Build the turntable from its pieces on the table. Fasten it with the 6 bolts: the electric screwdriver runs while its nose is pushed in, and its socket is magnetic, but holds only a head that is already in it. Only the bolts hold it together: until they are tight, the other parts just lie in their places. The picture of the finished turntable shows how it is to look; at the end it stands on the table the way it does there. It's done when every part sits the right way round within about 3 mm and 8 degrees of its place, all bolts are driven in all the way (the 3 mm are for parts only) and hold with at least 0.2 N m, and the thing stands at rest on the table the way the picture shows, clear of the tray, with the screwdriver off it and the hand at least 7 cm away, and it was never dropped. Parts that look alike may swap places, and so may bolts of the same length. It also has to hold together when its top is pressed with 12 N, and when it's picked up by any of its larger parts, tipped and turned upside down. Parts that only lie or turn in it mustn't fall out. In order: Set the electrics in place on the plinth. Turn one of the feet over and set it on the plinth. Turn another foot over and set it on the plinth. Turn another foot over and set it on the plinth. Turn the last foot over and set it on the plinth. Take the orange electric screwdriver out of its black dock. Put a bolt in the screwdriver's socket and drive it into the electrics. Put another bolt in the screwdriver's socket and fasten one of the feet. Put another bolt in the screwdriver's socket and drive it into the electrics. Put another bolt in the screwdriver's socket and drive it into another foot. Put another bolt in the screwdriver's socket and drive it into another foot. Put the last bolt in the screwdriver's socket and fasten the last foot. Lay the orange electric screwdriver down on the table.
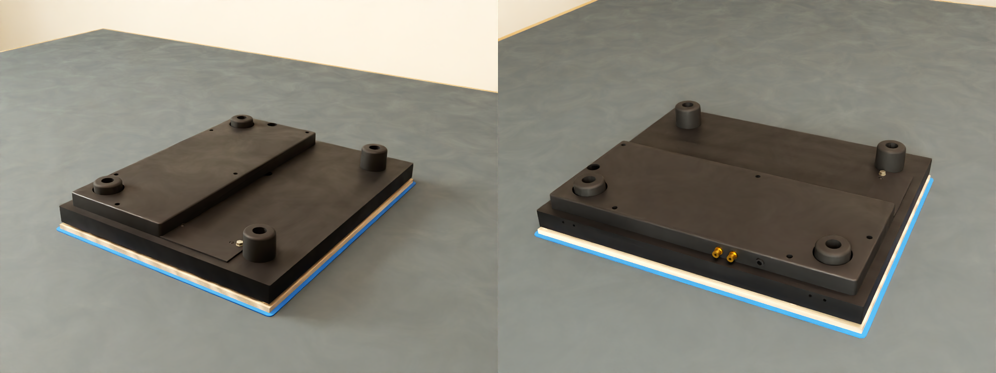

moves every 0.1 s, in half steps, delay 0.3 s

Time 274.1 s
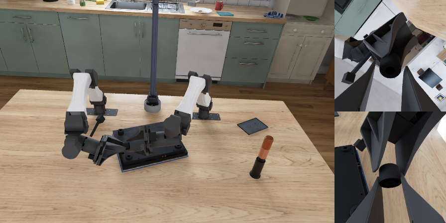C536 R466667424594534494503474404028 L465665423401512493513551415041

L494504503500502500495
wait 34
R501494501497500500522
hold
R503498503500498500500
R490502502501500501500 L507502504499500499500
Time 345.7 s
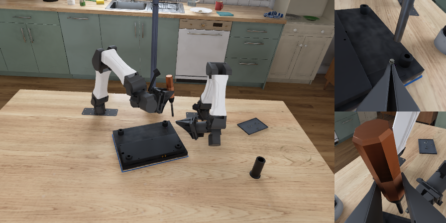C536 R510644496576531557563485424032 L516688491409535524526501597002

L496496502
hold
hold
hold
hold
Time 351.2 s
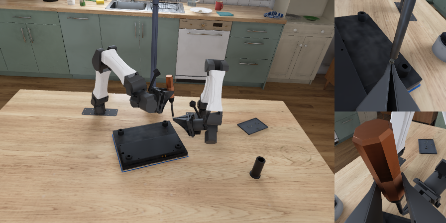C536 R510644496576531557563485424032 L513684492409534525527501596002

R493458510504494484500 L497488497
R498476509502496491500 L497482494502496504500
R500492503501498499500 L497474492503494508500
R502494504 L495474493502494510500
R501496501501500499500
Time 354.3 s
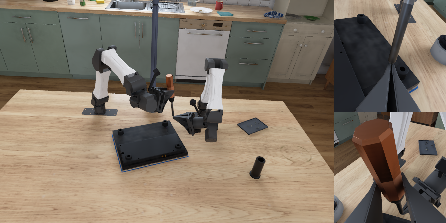C536 R510643497576531557563486424032 L513682492409534524526501597002

R506578484493508529500 L492434479512482528500
R506576484 L492434479
R506566484494508524500 L494440480511484524500
R505546488496506516500 L496452483509486519500
R502528491498504509500 L494464489508490515500
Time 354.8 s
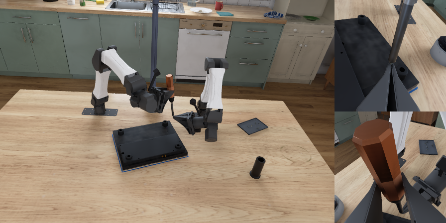C536 R510645497575532557564487424032 L513681492408532523525500597001

R503508500499500501500 L494472492506494511500
R501496501499500499500 L497478492505494510500
R500496497499500499500 L498480493
L497480494506494508500
L494478495
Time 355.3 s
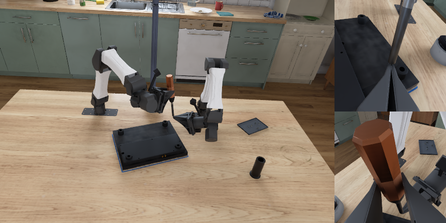C536 R511644497576531557563486424032 L513681493409533524526501597000

hold
hold
hold
hold
hold
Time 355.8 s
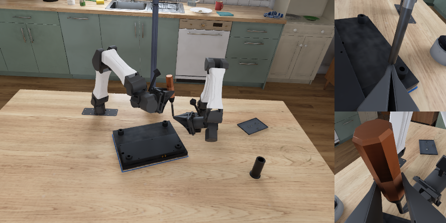C536 R511644497576531557563486424032 L513681492409534524526500597000

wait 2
R499484501500498494500 L498484496502496507500
R496464507501496487500 L500496500500498503500
R496454510502494483500 L500502503499502499514
R495454506
hold
R495458509 L500500500
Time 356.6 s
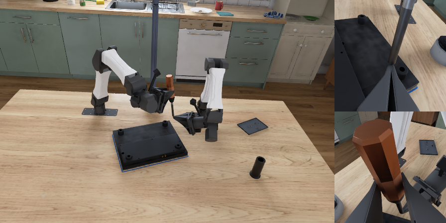C536 R511644497576531558564485424032 L513681492409533524525500597000

hold
hold
hold
hold
hold
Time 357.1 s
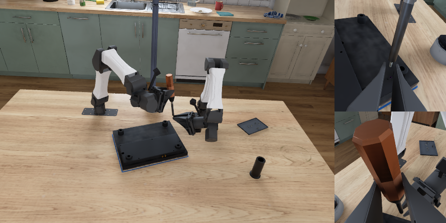C536 R510643497576531557563485424032 L513682493409534524526500597014

hold
hold
hold
hold
hold
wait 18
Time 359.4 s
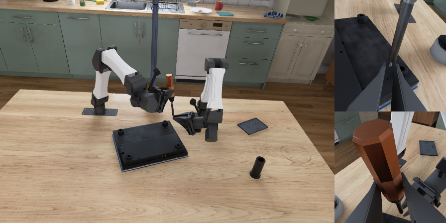C536 R510643497576531557563485424032 L513682493409534524526501597014

hold
hold
hold
hold
hold
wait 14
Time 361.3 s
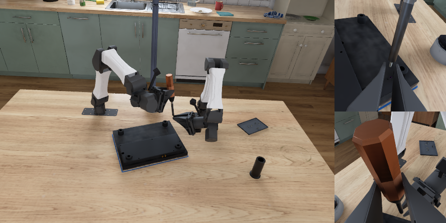C536 R510643497576531557563485424032 L513682493409534524526501597014

hold
hold
hold
hold
hold
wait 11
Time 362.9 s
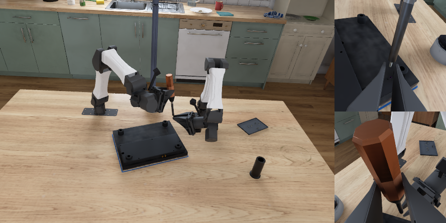C536 R510643497576531557563485424032 L513682493409534524526501597014

hold
hold
hold
hold
hold
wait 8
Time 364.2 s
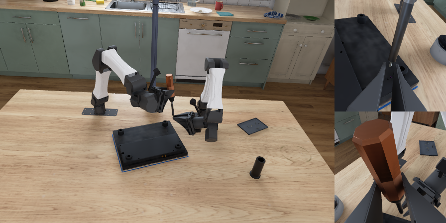C536 R510643497576531557563485424032 L513682493409534524526501597014

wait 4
R490454502504498484500 L507500498
R481444491502502486500 L520500494
R465446473504508487500 L541502488504496496500
R448458450505516488500 L562508483509488490503
R437470436505522488500 L576514486516476482500
R429476432504526490500 L585520491522466476496
R426480429505528491500 L595528498527458471500
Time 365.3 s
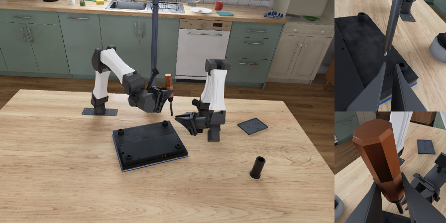C536 R508642493578531555560486422032 L517682491409535523525500597014

R425482428505528491500 L601534503530454468500
R422484428505528491500 L605536507531450466500
R421484430504530490500 L606536508530450465500
R421486432504530490500 L608534510528452463500
R419490431504530490500 L609532511527454462503
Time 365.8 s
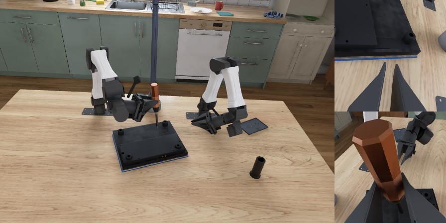C536 R491646474588533535540492409032 L539688489414551505493479597013

R422488434502528491500 L611528515524452462500
R427488438502526491500 L611522521524452462495
R436488449501522490500 L612520529525450464500
R446482458500518489500 L609518535526450466500
R462480470498514487500 L609518541524450468500
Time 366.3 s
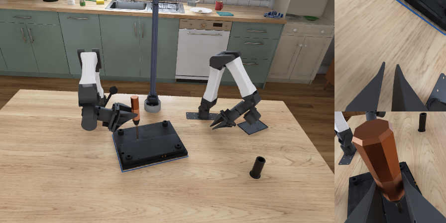C536 R471652456592536512515497401032 L566696492436576488446467578016

R477482481497510489500 L607516544524454468500
R487486491 L607514547524454468500
R497484497 L604508550523456467500
R500480500 L600504551521458468500
R500478500 L591498552519460471500
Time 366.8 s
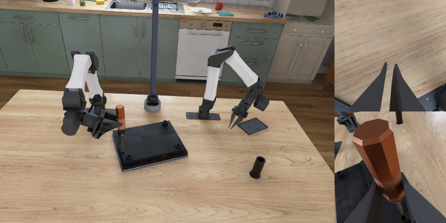C536 R459656446592538499499499400032 L593701501467593486412475541011

R503476503 L575496545515466475500
L560496539513474480500
L544502529511480485500
L528508523508486491500
L516514515504490496500
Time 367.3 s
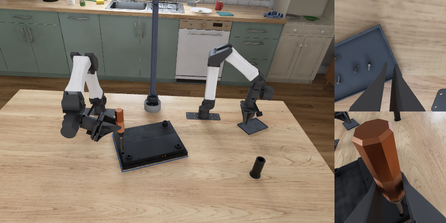C536 R459660446592538499499500400032 L616702513495600496400495505011

L505520507
L499520501
L499516501
L500510503
hold
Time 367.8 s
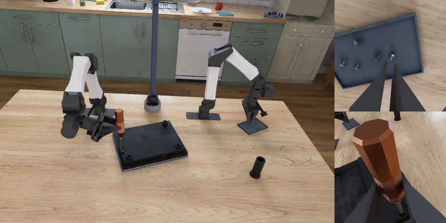C536 R458660446592538498498500400032 L623704517502600501400503494011

hold
hold
hold
hold
hold
hold
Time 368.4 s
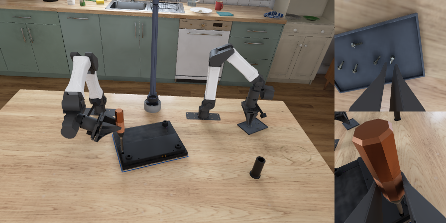C536 R458660446592538498498500400032 L623706517502600501400502494011

hold
hold
hold
hold
hold
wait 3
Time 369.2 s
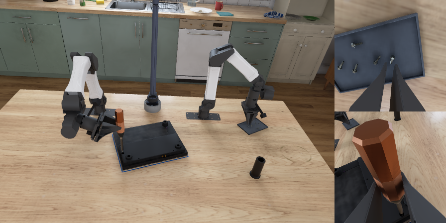C536 R458660446592538498498500400032 L623706517502600501400502494011

hold
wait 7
R504468501
R507470504495496487500
R507474504
R506480503
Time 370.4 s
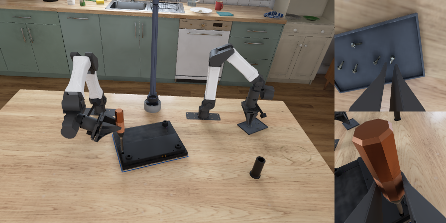C536 R458660446592538498498500400032 L623706517502600501400502494011

R506484500494496486500
R504486501
R504484501
R506478503
R504476501497498486500
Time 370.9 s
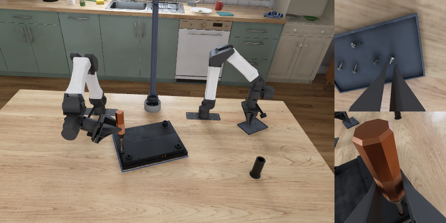C536 R459663446592539500500499400032 L623706517502600501400502494011

R506474503
R504474501
hold
hold
hold
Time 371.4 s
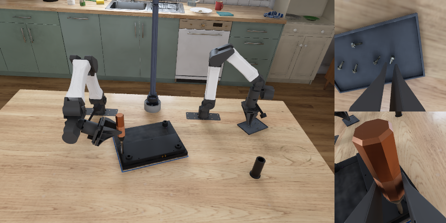C536 R459666446592539501501500400032 L622706517502600501400502494011

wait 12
R504464501
R506456503494498486500
hold
R504464501
R504468501
R506470503
R504470501
hold
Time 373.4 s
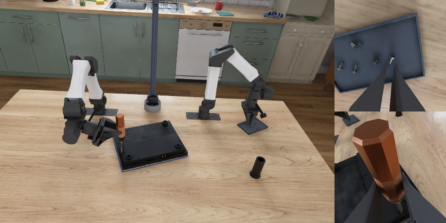C536 R459666446592539501501500400032 L622706517502600501400502494011

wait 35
R504468501
hold
R506470500
R506476500495498487500
R503486500497498492500
R501500501500498497500
R503518503503498506500
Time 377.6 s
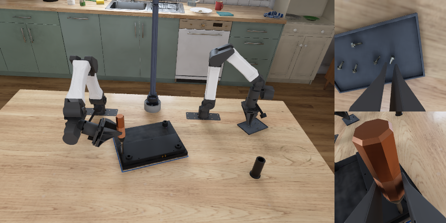C536 R459667446592539501501500400032 L622706517502600501400502494011

R497540500508500512500
R494562500509500519500
R493580505512500528500
R488592508515500533500
R486598509516500536500
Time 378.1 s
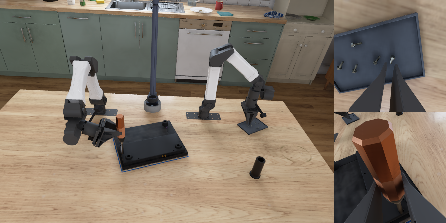C536 R459668446592539501501500400032 L622706517502600501400502494011

hold
hold
hold
hold
hold
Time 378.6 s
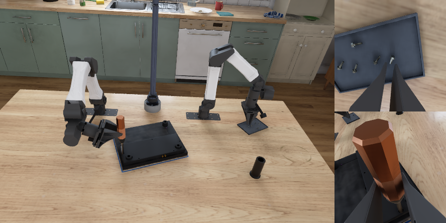C536 R459670446591540501501500400032 L622706517502600501400502494011

R488592508
R486590506514502535500
R486590506
R489592509514500535500
R486594509
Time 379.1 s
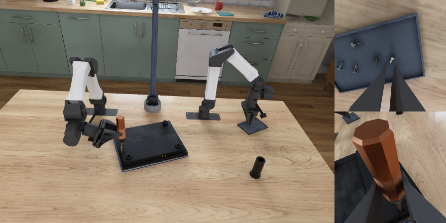C536 R459670446591540501501500400032 L622706517502600501400502494011

R486596509
hold
R486594509515500533500
hold
hold
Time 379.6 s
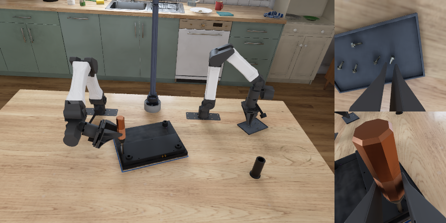C536 R459670446591540501501500400032 L622706517502600501400502494011

R489594509
hold
R486594509516500536500 L499508501
L497512500500502500500
L496512499501504501500
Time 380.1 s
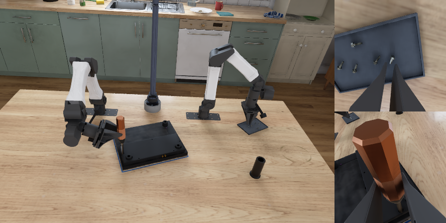C536 R459670446592540501501500400032 L622706517502600501400502494011

R486596509 L497510500
R486598509 L499510499
R486600509 L500510500
L500508500
R485598511 L499506499
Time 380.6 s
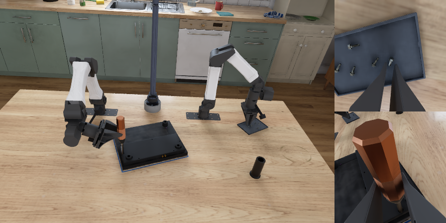C536 R459670446591541501501500400032 L622708517502600502400502495011

L499504501500500500500
L499504501
hold
L497504500500500500489
hold
